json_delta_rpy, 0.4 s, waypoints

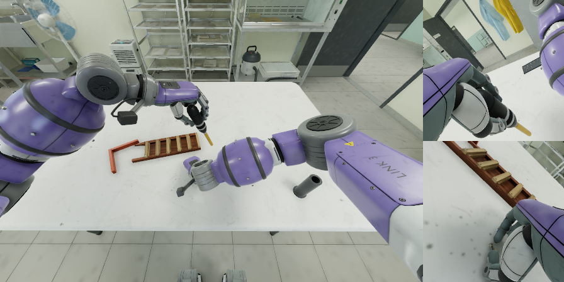R 435 80 755, 3 1 -100, 88 47 3, 6, tips 17 32 105, 18 63 107, 7 43 70, -10 41 63. L 473 40 1041, 17 -30 -94, -45 82 -34, 22, tips 15 -25 125, 24 -62 125, 6 -61 126, -10 -43 56. Base. Head 0 50. Camera 163 0 1308, 64 0 -77, 0 -100 0

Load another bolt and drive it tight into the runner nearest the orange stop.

{"right": {"position": {"x": -0.2, "y": -0.3, "z": -0.1}, "rotation": {"roll": 0.5, "pitch": -0.5, "yaw": 0.0}, "thumb": {"thumb_x": 0.2, "thumb_y": -0.2, "thumb_z": 0.4}, "index": {"index_x": -0.1, "index_y": 0.8, "index_z": 0.0}, "middle": {"middle_x": -0.1, "middle_y": 0.0, "middle_z": 1.3}, "ring": {"ring_x": 0.0, "ring_y": 0.0, "ring_z": 0.3}}, "left": {"position": {"x": -7.8, "y": -17.1, "z": 8.1}, "rotation": {"roll": -3.2, "pitch": -0.7, "yaw": 0.2}, "grip": 0.07, "thumb": {"thumb_x": 2.1, "thumb_y": -21.6, "thumb_z": -6.1}, "index": {"index_x": -2.5, "index_y": 10.3, "index_z": -3.8}, "middle": {"middle_x": -0.3, "middle_y": 11.0, "middle_z": -5.1}, "ring": {"ring_x": 0.0, "ring_y": -0.1, "ring_z": 0.0}}, "head": {"pan": 0.0, "tilt": -0.8}}
